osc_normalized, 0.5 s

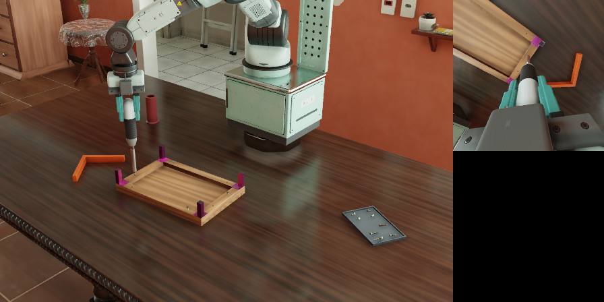R 490 -135 215, -1 -1 -100, 76 -65 0, 33. Camera 1365 983 815, -67 -58 -46, -65 76 0

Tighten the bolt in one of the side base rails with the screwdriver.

[-0.010, -0.006, -0.001, 0.000, 0.000, 0.000, 1.00]
